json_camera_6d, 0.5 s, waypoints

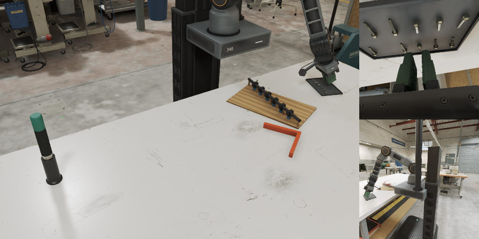R 655 -179 1487, 46 67 58, -24 -54 81, 12. Base. Camera 732, -1 -82 -57
{"arm": {"position": [0.655, -0.179, 1.487], "rotation": [-0.855, 0.511, 0.094, -0.236, -0.543, 0.806], "gripper": 0.012}, "base": [0.000, 0.000, 0.000]}

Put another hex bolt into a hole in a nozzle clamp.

{"arm": {"position": [0.654, -0.172, 1.497], "rotation": [-0.861, 0.496, 0.115, -0.211, -0.554, 0.805], "gripper": 0.012}, "base": [0.000, 0.000, 0.000]}
